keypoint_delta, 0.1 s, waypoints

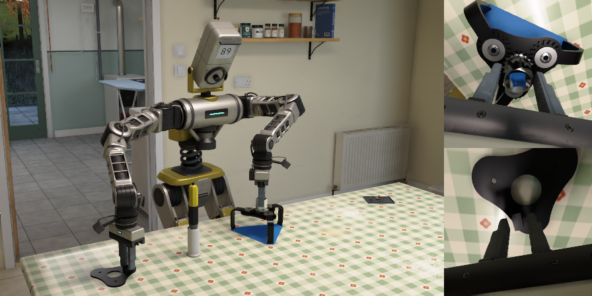R -276 671 1374, 0 100 0, -74 0 68, 26. L 144 583 1693, 0 100 0, -13 0 -99, 48. Base. Camera 703, 0 23 97, 100 0 0

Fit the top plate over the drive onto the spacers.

R500513500481501517519501482 L500500500500501500500500500
